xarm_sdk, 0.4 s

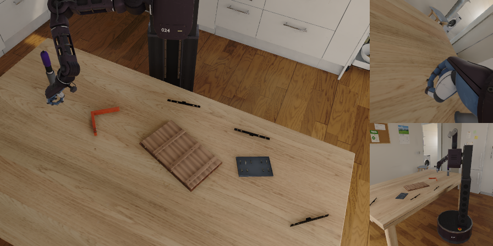R 358 -508 73, 0 0 -100, 36 -93 0, 0, tips 15 34 90, 16 44 91, 5 38 53, -8 36 47, -19 35 43. Base. Camera 1325 17 1208, -62 4 -79, -1 100 6
arm.set_servo_cartesian([358.3, -508.0, 72.6, 180.0, -0.1, 21.3])
arm.set_gripper_position(0)
arm.move_thumb(14.8, 33.7, 89.9)
arm.move_index(16.2, 44.0, 91.3)
arm.move_middle(5.1, 37.8, 52.8)
arm.move_ring(-8.4, 36.3, 47.3)
arm.move_little(-18.6, 35.4, 42.9)
base.move(0.0, 0.0, 0.0)

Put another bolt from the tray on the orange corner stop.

arm.set_servo_cartesian([358.2, -506.9, 73.4, 179.9, -0.1, 21.3])
arm.set_gripper_position(2)
arm.move_thumb(14.8, 35.9, 89.0)
arm.move_index(17.1, 39.0, 87.3)
arm.move_middle(5.0, 38.1, 53.4)
arm.move_ring(-8.4, 36.4, 47.4)
arm.move_little(-17.5, 35.3, 43.0)
base.move(-2.8, -10.5, 0.0)
